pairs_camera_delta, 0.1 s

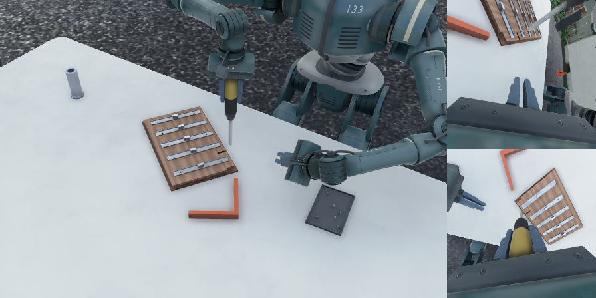R 20 -136 1157, 0 73 69, -100 -3 3, 33. L 161 26 1222, -47 -10 88, 35 -93 8, 8. Base. Camera 1692, 1 -73 -68

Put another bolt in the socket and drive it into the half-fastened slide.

R: position x=-30 y=+1 z=+2 rotation rx=+0.0 ry=-0.1 rz=+0.1 grip=-32 | L: position x=+14 y=+8 z=-9 rotation rx=+3.1 ry=+3.3 rz=-20.3 grip=+1 | base forward=+0 left=+0 turn_left=+0.0
